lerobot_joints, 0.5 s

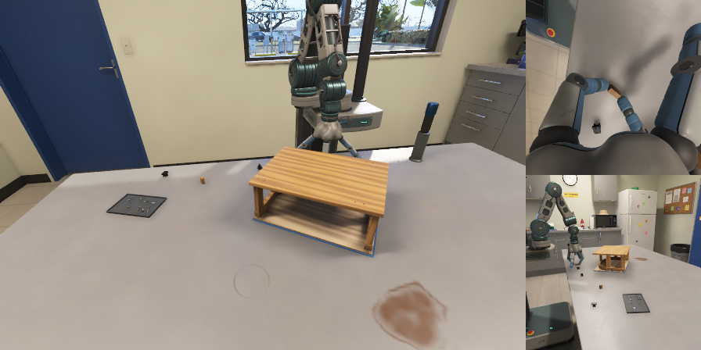R joints 76 -85 18 146 0 15 33, 327 -122 20, 0 0 -100, 92 -39 0, 29, tips 0 -24 158, 124 0 138, 0 24 157, -124 0 138. Torso joints 559. Base. Camera 1139 -432 448, -86 7 -51, 10 99 -4
{"j1.pos": 75.6, "j2.pos": -85.5, "j3.pos": 18.5, "j4.pos": 146.0, "j5.pos": -0.1, "j6.pos": 15.4, "j7.pos": 32.5, "grip.pos": 18, "thumb_x.pos": 0.0, "thumb_y.pos": -23.8, "thumb_z.pos": 157.6, "index_x.pos": 123.9, "index_y.pos": 0.0, "index_z.pos": 137.9, "middle_x.pos": 0.0, "middle_y.pos": 23.8, "middle_z.pos": 157.4, "ring_x.pos": -124.3, "ring_y.pos": 0.0, "ring_z.pos": 137.9, "t1.pos": 558.6, "forward.pos": 0.0, "left.pos": 0.0, "turn_left.pos": 0.0}

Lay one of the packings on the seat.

{"j1.pos": 75.6, "j2.pos": -85.5, "j3.pos": 18.5, "j4.pos": 146.0, "j5.pos": 0.0, "j6.pos": 15.4, "j7.pos": 32.5, "grip.pos": 4, "thumb_x.pos": 0.0, "thumb_y.pos": -16.5, "thumb_z.pos": 156.1, "index_x.pos": 122.0, "index_y.pos": 0.0, "index_z.pos": 139.9, "middle_x.pos": 0.0, "middle_y.pos": 15.5, "middle_z.pos": 154.9, "ring_x.pos": -122.2, "ring_y.pos": 0.0, "ring_z.pos": 138.9, "t1.pos": 558.6, "forward.pos": 0.0, "left.pos": 0.0, "turn_left.pos": 0.0}
